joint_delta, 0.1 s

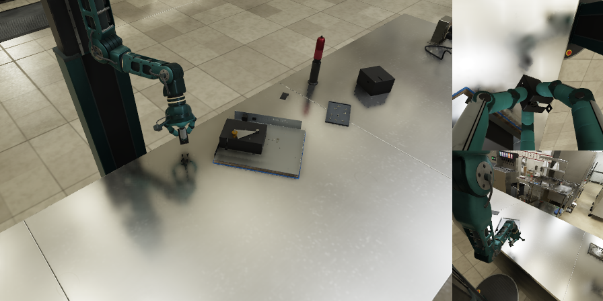R joints -21 -8 99 -20 -70 -129, 343 88 85, -15 13 -98, -88 43 19, 22, tips 0 -10 150, 20 12 151, -22 13 151. Torso joints 821. Base. Camera 1175 -422 932, -55 47 -69, 66 75 0

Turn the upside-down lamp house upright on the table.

R441455530398555585486t500507497i482490491m518490492 B500500500
